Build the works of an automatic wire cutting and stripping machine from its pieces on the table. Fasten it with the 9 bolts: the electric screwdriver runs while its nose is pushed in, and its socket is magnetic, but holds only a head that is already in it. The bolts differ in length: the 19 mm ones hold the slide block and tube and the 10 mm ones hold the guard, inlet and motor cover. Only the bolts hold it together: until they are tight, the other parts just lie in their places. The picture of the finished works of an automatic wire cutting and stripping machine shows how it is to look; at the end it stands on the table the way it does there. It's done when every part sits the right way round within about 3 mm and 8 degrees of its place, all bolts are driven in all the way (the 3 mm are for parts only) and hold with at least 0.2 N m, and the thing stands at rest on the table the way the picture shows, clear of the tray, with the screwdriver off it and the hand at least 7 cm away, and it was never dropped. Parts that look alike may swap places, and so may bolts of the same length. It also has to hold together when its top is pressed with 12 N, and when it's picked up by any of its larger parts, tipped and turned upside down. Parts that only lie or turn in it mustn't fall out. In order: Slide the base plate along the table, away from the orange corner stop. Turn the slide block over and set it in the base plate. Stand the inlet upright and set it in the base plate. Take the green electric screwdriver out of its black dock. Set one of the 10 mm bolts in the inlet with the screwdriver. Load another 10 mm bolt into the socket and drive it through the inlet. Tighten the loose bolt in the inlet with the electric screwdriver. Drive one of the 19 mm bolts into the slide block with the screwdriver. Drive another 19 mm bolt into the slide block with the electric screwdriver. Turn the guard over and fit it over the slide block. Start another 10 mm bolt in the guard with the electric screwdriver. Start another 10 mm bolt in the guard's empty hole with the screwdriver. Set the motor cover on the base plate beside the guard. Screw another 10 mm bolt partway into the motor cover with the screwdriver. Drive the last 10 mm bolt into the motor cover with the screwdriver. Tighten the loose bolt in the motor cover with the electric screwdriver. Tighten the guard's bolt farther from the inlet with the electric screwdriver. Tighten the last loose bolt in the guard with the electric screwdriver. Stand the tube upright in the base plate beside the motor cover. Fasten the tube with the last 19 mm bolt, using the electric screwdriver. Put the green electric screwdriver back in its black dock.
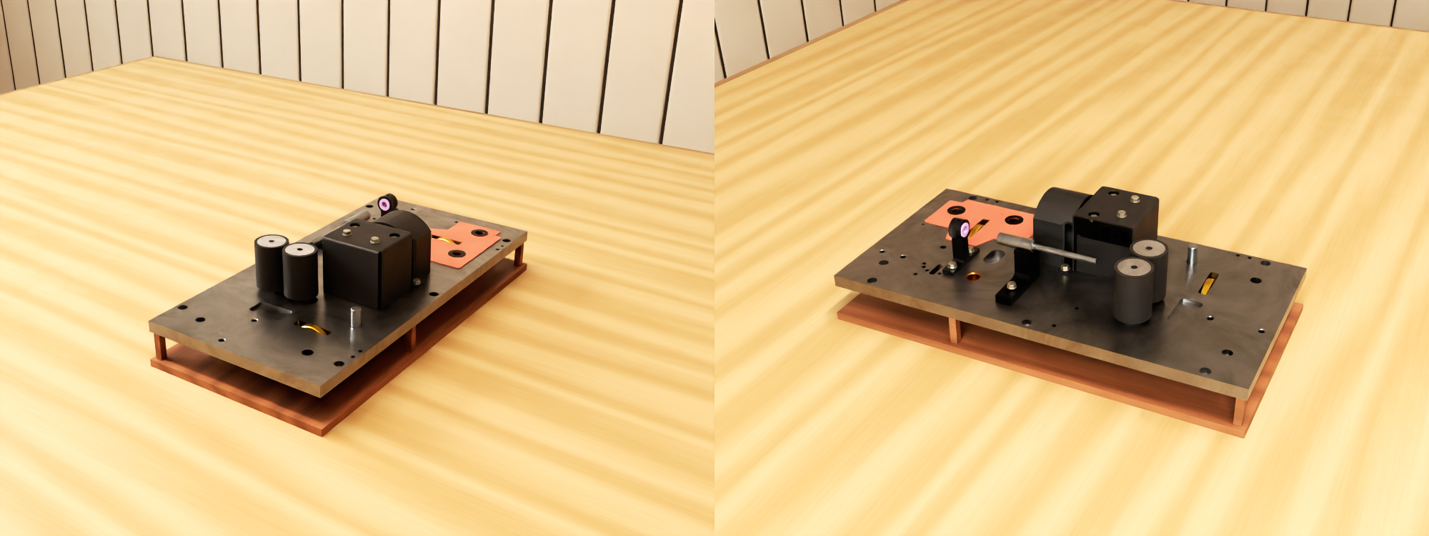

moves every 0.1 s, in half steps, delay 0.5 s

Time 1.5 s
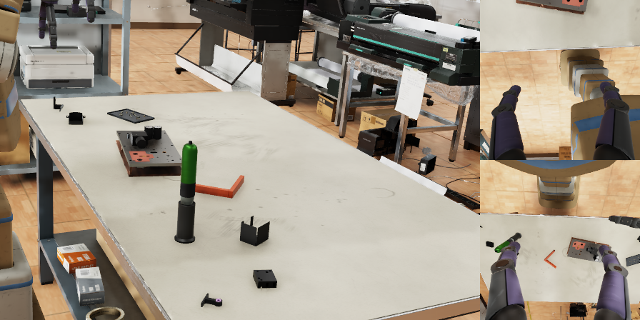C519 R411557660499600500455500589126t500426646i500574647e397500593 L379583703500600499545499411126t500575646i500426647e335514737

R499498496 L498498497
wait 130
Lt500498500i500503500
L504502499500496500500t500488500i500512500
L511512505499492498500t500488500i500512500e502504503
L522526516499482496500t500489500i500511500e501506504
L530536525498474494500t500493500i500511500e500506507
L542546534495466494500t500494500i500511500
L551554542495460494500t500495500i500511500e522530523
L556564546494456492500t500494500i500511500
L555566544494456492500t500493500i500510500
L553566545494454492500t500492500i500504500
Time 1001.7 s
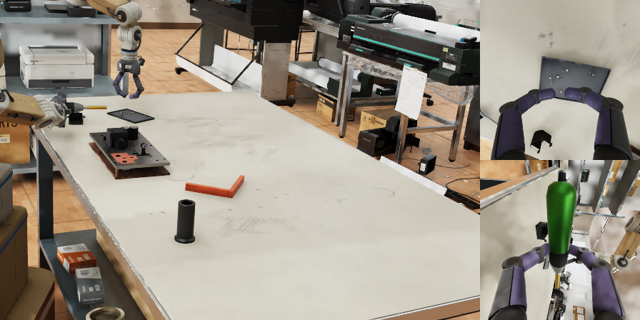C519 R369651782493515599495401514021t500479645i500517645e348619666 L408660855500600501592501462013t500515630i500485631e361566863

hold
hold
hold
hold
hold
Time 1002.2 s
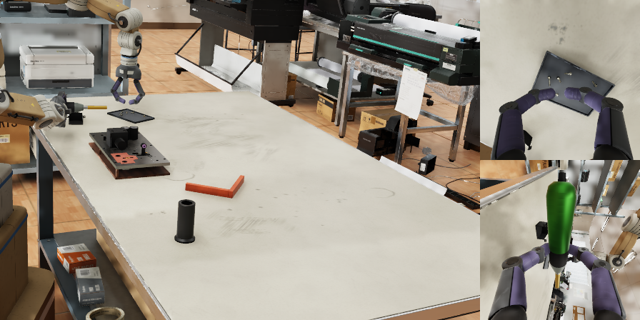C519 R369651782493515599495401514021t500479645i500517645e348619666 L408664854499600500598501482013t500515630i500485631e361570862

hold
hold
hold
L496496498500498500500
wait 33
L499492498500504500500
L497484500500512500500
L498472501499524498500
L500462503499536498500
L504458502500550500500
L506462505500562500500
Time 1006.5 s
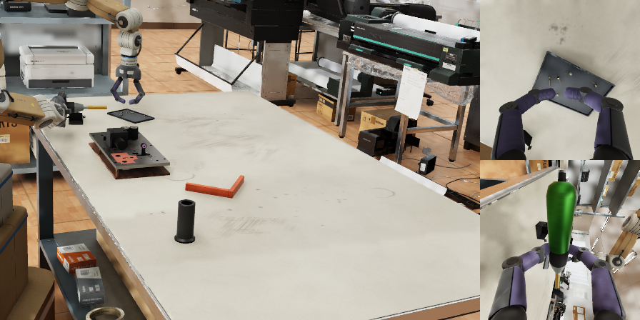C519 R369651782493515599495401514021t500479645i500517645e348619666 L408664854499600500598501482013t500515630i500485631e361570862

L509478506500570500500
L508502507500572500500
L508522507502568499500
L508534507502558499500
L505534504502544499500
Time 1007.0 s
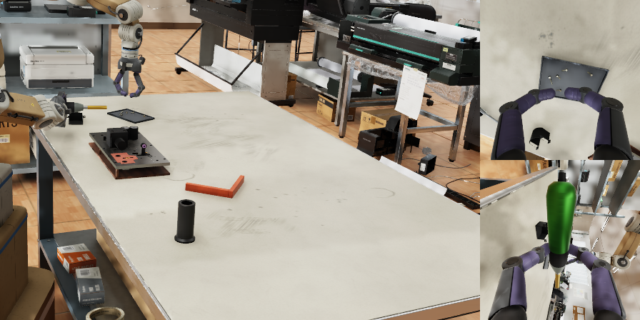C519 R369651782493515599495401514021t500479645i500517645e348619666 L409657855499600500588500453013t500515630i500485631e361566863

L501528502500532500500
L499516498500518500500
hold
L496498498
hold
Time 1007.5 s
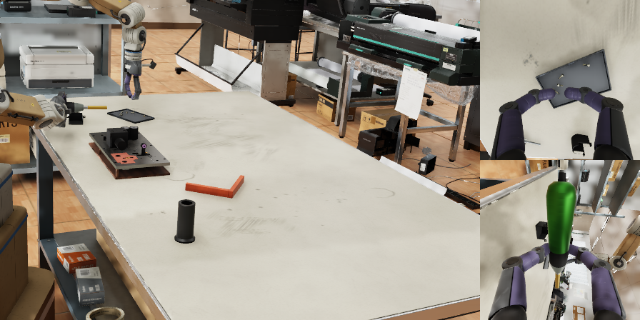C519 R369651782493515599495401514021t500479645i500517645e348619666 L412661857499600500548500412013t500515630i500485631e363565860

hold
hold
hold
hold
hold
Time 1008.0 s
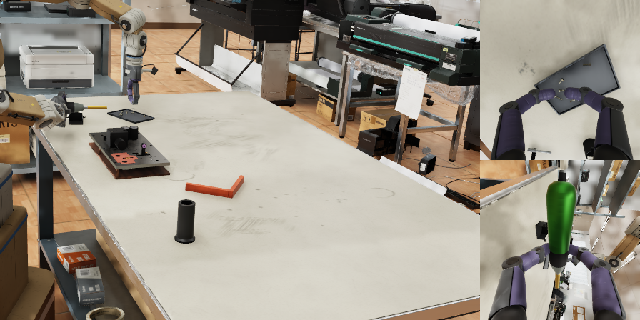C519 R369651782493515599495401514021t500479645i500517645e348619666 L412664857499600500538500408013t500515630i500485631e364568858

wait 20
L498498497i500501500
L498502497
L496508498
L495514496
L495520496
L496524498
L494524499
L497518500
L496512498
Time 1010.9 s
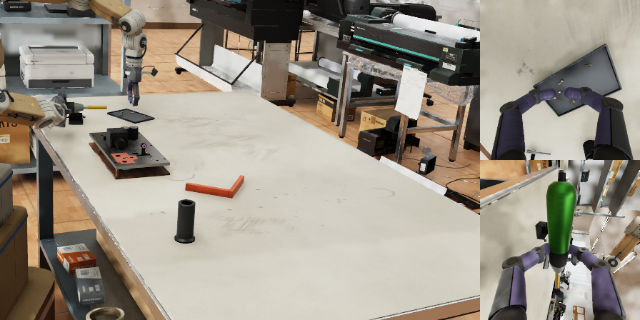C519 R369651782493515599495401514021t500479645i500517645e348619666 L412666857499600500538500408012t500515630i500486631e364569857

L496506498
hold
L498498497
hold
hold
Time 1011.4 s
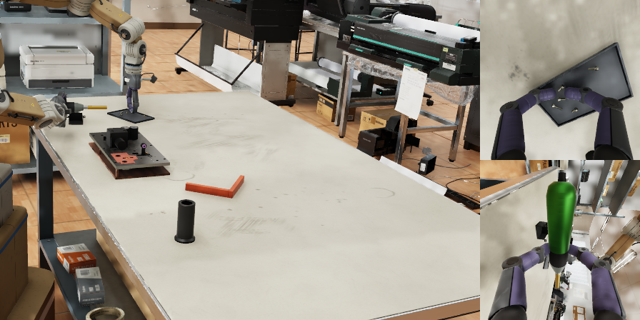C519 R369651782493515599495401514021t500479645i500517645e348619666 L412672857499600500538500408012t500515630i500486631e365573856

hold
hold
hold
L496498498
L496500498
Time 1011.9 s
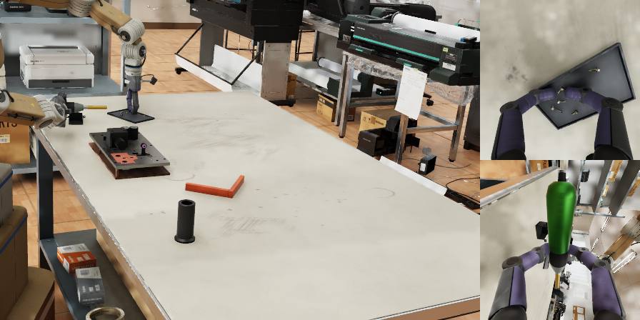C519 R369651782493515599495401514021t500479645i500517645e348619666 L412673857499600500538500408012t500515630i500486631e365574855

L496502498
L496504498t500495500i500505500
hold
L496504501i500505500
Lt500497501i500504501
Li500504501
Lt500498501i500504501
L494500499t500500501i500500501
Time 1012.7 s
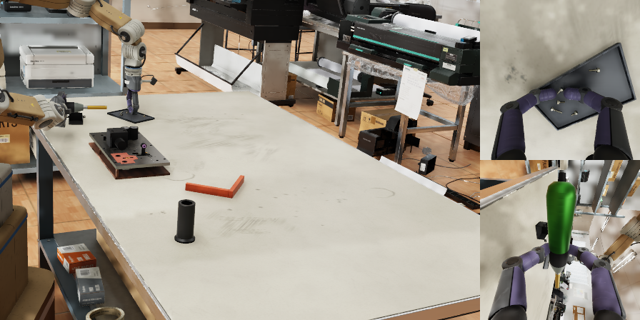C519 R369651782493515599495401514021t500479645i500517645e348619666 L412674857499600500538500408007t500512629i500488630e365575855

Lt500501500i500502499
L496502498t500499499i500504498
hold
Lt500498499
Lt500497499i500505498
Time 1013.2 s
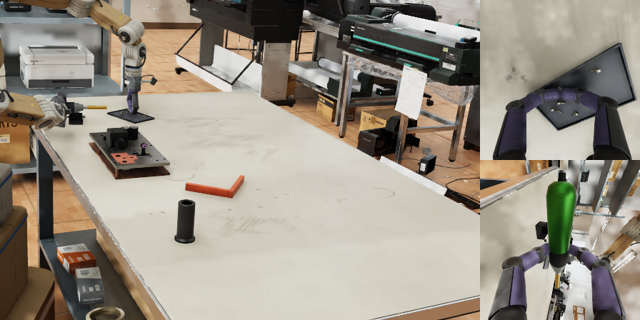C519 R369651782493515599495401514021t500479645i500517645e349619666 L412674857499600500538500408000t500508629i500494630e365575855

hold
hold
hold
hold
hold
hold
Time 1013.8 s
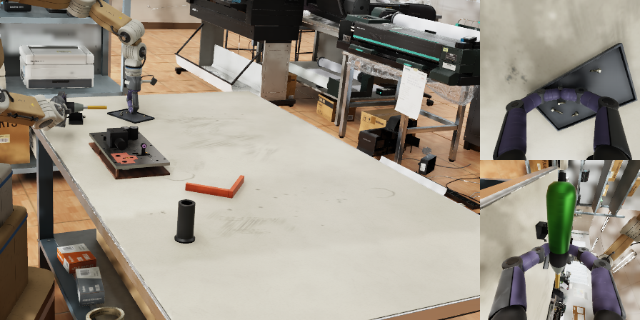C519 R369651782493515599495401514021t500479645i500517645e349619666 L412674857499600500538500408000t500508629i500494629e365575855

hold
L496498498
L494494499
L494488499
L496486498
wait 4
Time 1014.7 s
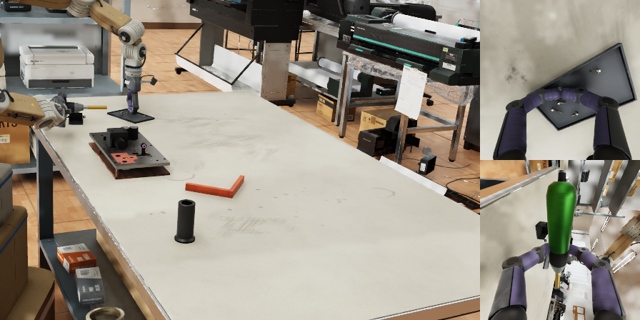C519 R369651782493515599495401514021t500479645i500517645e349619666 L412674857499600500538500408000t500508629i500494630e365575855

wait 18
L496492498i500505497
L496486498
L495472496502496499500
L494460492500488500500
L494444485500476500500
L492428476500462500500
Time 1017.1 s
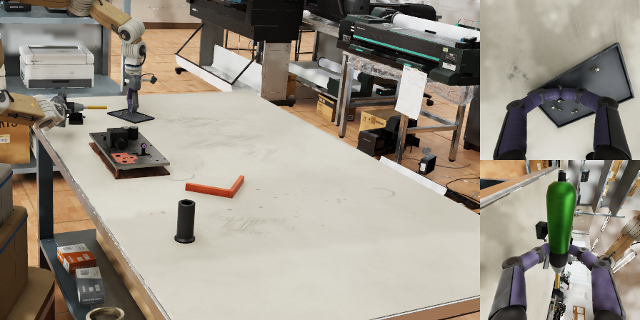C519 R369651782493515599495401514021t500479645i500517645e348619666 L412673857499600500538500408000t500508629i500494630e365574855

L489418468500448500500
L491412460500436500500
L490416455498432501500e501456494
L487420452498430501500e503446488
Re504502502 L483430450500430503500e503444483
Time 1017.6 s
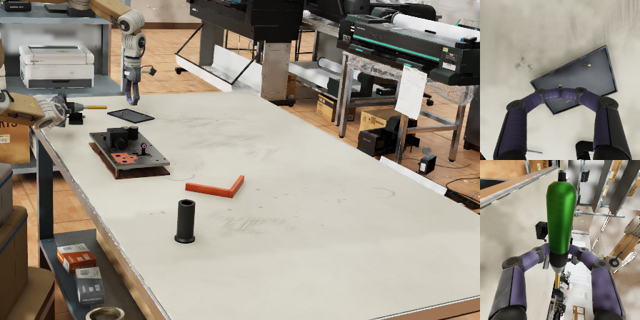C519 R369651782493515599495401514021t500479645i500517645e348619666 L412663855500600500549501413000t500508629i500494630e364569858

L479438448501428502500e501448482
L479452444500428503500e503462478
L486454436498426501500e507464472
L484470435498428501500e512472466
L486478433500430500500
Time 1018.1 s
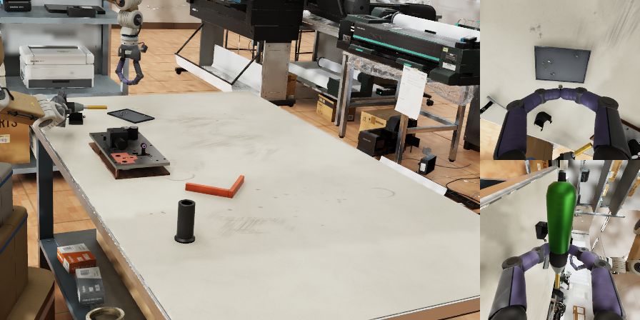C519 R369651782493515599495401514021t500479645i500517645e348617666 L410642845501600500589499454000t500508629i500494630e362556861

L485484432500430500500e514486462
L486494433498428501500
L487502435498428501500e517498463
L487510435500428500500e519500459
L490518438500428500500
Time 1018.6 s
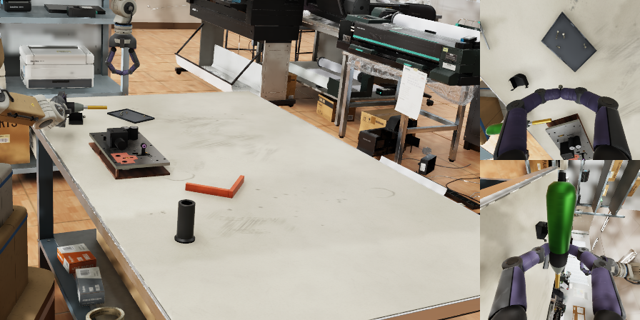C519 R369651782493515599495401514021t500479645i500517645e348619666 L406632830500600500599500515000t500508629i500494630e362546857

L495526442500430500500
L500532443500428500500
L504536448500430500500
L507542452500428500500
L509546459499428498500
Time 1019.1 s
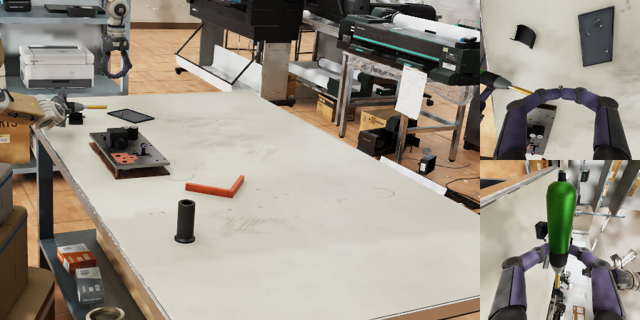C519 R369651782493515599495401514021t500479645i500517645e348618666 L404633814500600501571499571000t500508629i500494630e366543848

L514546465499434498500
L514542475499444498500
L511532482499456498500
L509522489499470498500
L505512494502484499500
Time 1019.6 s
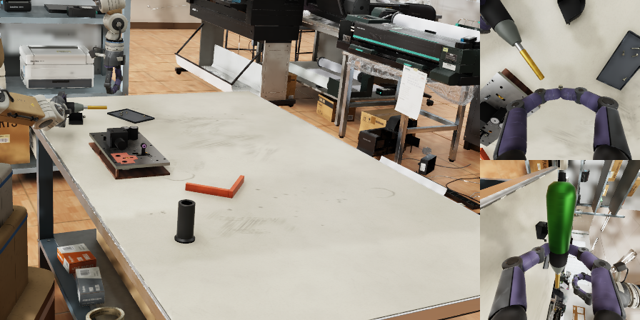C519 R369651782493515599495401514021t500479645i500517645e348619666 L405643800499600501514499599000t500508629i500494630e371553837

hold
hold
hold
hold
hold
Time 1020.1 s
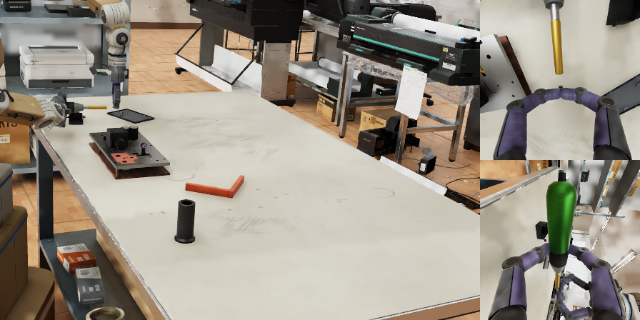C519 R369651782493515599495401514021t500479645i500517645e348619666 L409653795499600500473499596000t500508629i500494630e374562830

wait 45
L493496500
L489496498e500494503
Re504500502 L485496496
L482496496
L484494495
L483502497e500498503
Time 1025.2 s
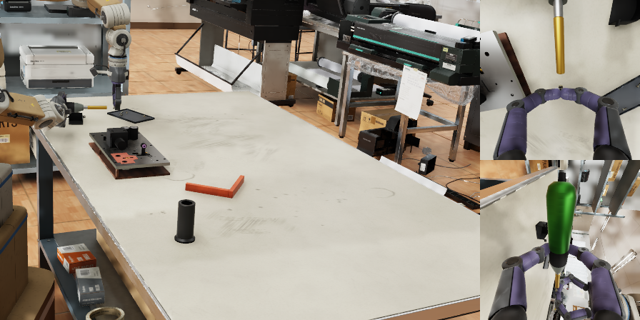C519 R369651782493515599495401514021t500479645i500517645e348619666 L409653795499600501472499596000t500508629i500494630e374563829

Re502500503 L489496498
L489494498
L493492498
L492502499
hold
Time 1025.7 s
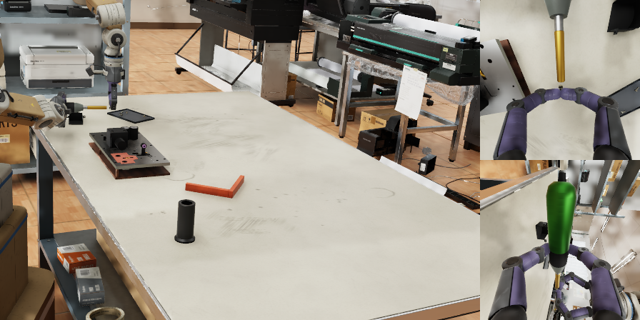C519 R369651782493515599495401514021t500479645i500517645e348619666 L405653794499600501472499596000t500508629i500494630e373561830

hold
hold
L496498501
hold
hold
hold
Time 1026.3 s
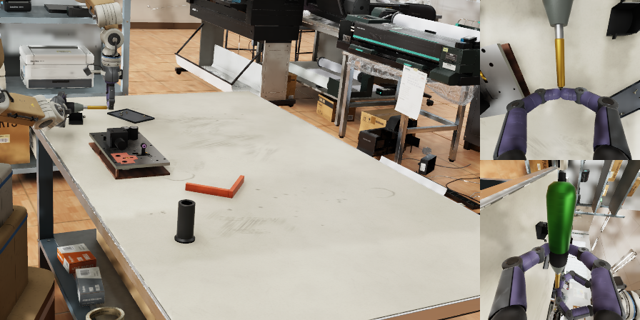C519 R369651782493515599495401514021t500479645i500517645e348619666 L404653793499600501472499596000t500508629i500494630e373559830

hold
hold
L498496501
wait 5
L494498499
hold
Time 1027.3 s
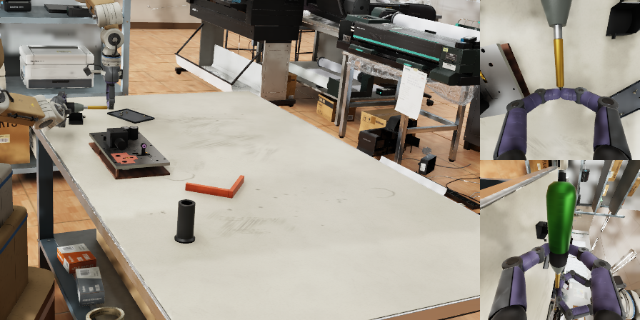C519 R369651782493515599495401514021t500479645i500517645e348619666 L404653794499600501472499596000t500508629i500494630e373559830

L492498499
L490498497
R500494500489500495500 L492498499
R500492500474500492500 L494498499
R501488502463500490500
R500488503459500488500
R498488504461500487500 Lt500497499
R498490504462500488500
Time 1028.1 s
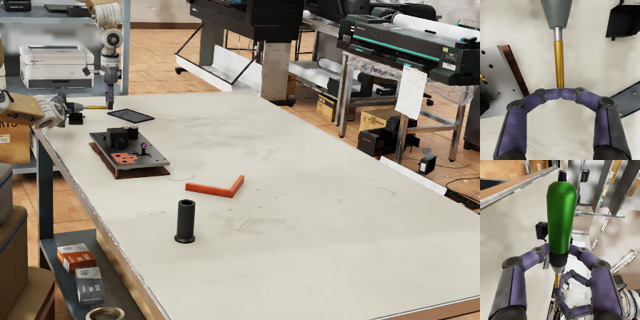C519 R369651782493515599495401514021t500479645i500517645e348619666 L403653793499600501472499596000t500508629i500494630e373559831

R498490504460500489500
R498490504459500488500
R498490504459500488500 Lt500497498
R498490504462500488500
R496492505459500488500
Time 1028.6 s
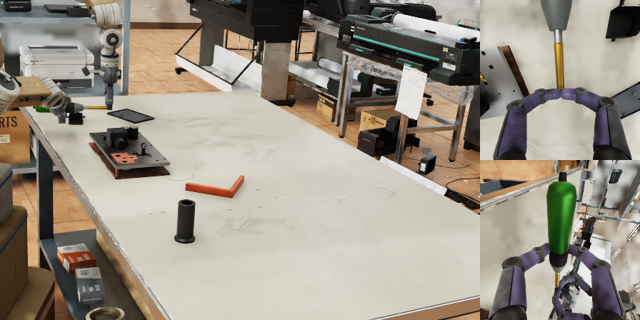C519 R369651782495543590487410542021t500479645i500517645e356611666 L403653793499600501472499596000t500508629i500494630e373559831

R496492505459500488500
R498492504471500491500
R500494500486500495500 L496496498
hold
hold
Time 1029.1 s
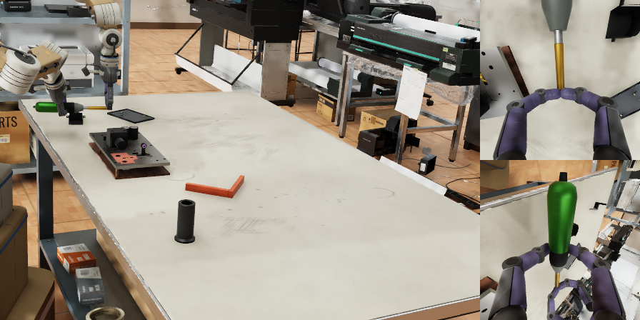C519 R369650783501571570479432570021t500479645i500517646e366598679 L403653793499600501472499596000t500508630i500494630e373559831

hold
hold
hold
hold
hold
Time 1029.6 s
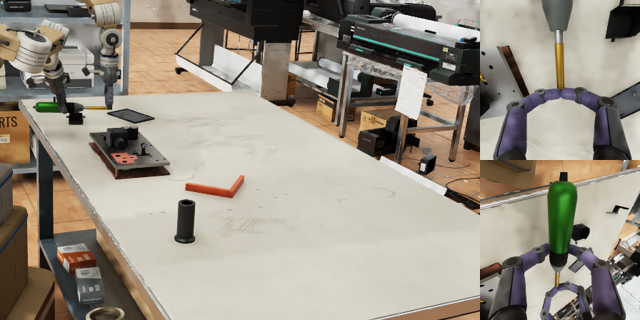C519 R369650783506584554475449582021t500479645i500517646e369590692 L403653793499600501472499596000t500508630i500494630e373559831

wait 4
Li500504498
Lt500499499i500501499
Lt500501500i500499500
Lt500503500i500497500
Lt500506500i500495500
Lt500508500i500492500
Lt500508501i500493501
Lt500506500
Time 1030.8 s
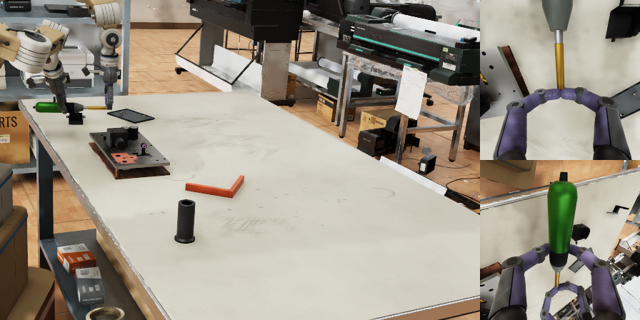C519 R369650783506584554475449582021t500479645i500517646e369590692 L403653793499600501472499596000t500508630i500494630e373559831

Lt500501500
Lt500498499
Lt500497500
L500496500
L504496502
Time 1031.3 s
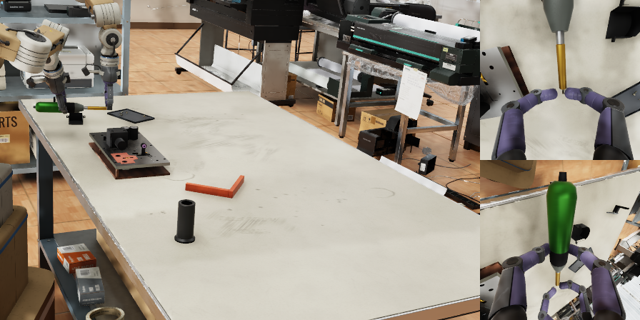C519 R369650783506584554475449582021t500479645i500517646e369590692 L402653793499600501472499596012t500516630i500488630e373559831

R495494496 L511494505
R489494495 L519494506
R485496493 L524496505
R480496493 L524496505499500498500
R485496493 L515496504
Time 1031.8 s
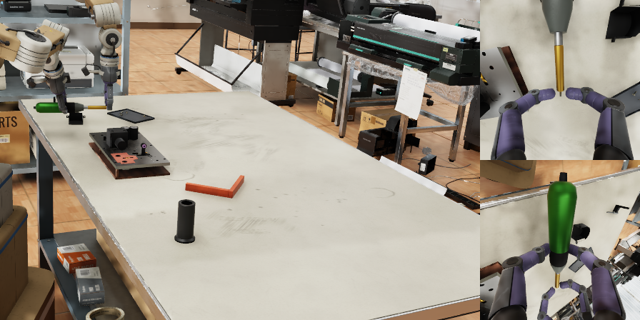C519 R369650783506584554475449582021t500479645i500517646e369590692 L403653793499600501472499596014t500516630i500485631e373559831

hold
hold
hold
Ri500464480
hold
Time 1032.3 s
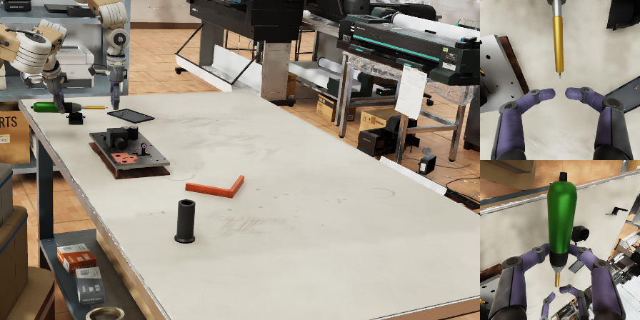C519 R367650782506584554475449582021t500479645i500517646e369590692 L408653795499600501472499596014t500516630i500485631e373559829

hold
hold
hold
hold
hold
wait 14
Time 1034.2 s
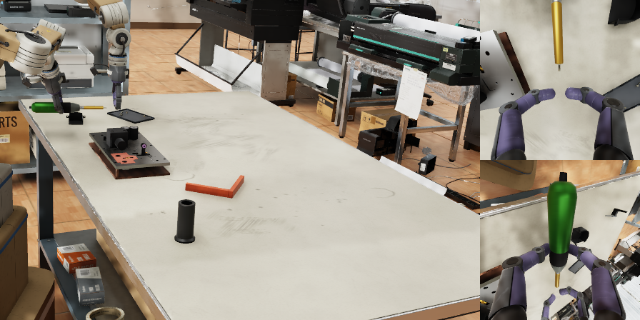C519 R366650782506584554475449582021t500479645i500517646e369590692 L409652795500600500472499596014t500516630i500485631e373559829

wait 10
Lt500503500i500496500
R496486495501502502500 L498494494496494498500t500515500i500484500
R493474490502506503500e506486491 L496490488489484495500t500516500i500484500
R491454481506514505500 L497486480480470493500t500512500
R488434474510520507500 L499480471469456488500
R491418464514528512500 L501474460456444487500
R497408455516534515500e514458448 L501466450447434489500
R505410449520538520500e515446432 L501466447441432494500
R509414444522540523500 L501466444436432497500
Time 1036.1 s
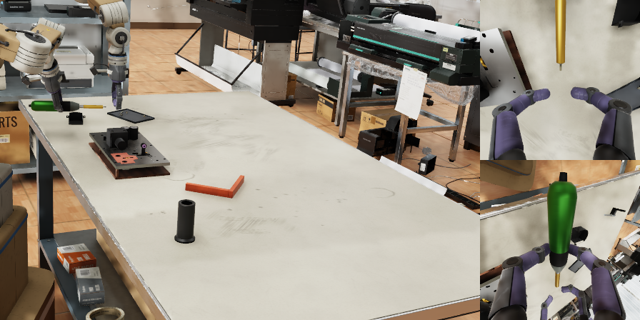C519 R366648781506584555477448582021t500479645i500517646e370589691 L409652794501600497468503595036t500527630i500475631e373560831

R516424441523542525500 L501468447432438505500
R526428441526542526500 L501464447430442509500
R534438441527544527500 L500466446425446513500
R538448443527542527500 L498470442423450517500e455578530
R540458446529542526500 L498472442419456522500
